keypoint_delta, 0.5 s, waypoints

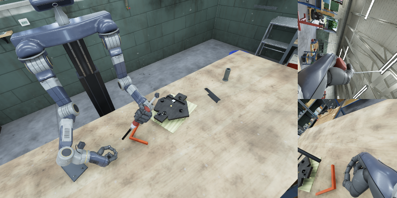R -275 713 378, 49 44 75, 65 39 -65, 0, tips 18 38 105, 20 51 108, 6 45 62, -10 43 56, -22 42 51. L -115 459 432, -47 -81 -35, -53 -6 85, 0, tips 36 -63 103, 20 -35 71, 5 -34 70, -9 -31 65, -22 -30 62. Base. Camera 829, -8 68 73, 99 12 0

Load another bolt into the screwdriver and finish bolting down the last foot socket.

R501500500500499499500499498t501505497i500497499m500500500r500499500l501499501 L499499500497499503502499495t498497499i501491485m500488488r499487489l500491485 B500500500
